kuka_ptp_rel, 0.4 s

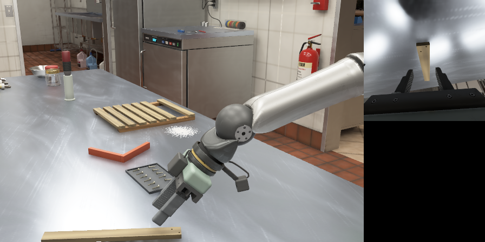R joints -18 74 -46 51 39 30 13, 869 -56 55, 58 -28 -76, 43 90 0, 50. Torso joints 453. Base. Camera 1175 573 455, -47 -83 -30, -87 49 0

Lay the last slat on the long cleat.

PTP_REL {A1 -1.60, A2 -1.45, A3 0.28, A4 3.28, A5 -0.01, A6 -1.29, A7 -0.51}
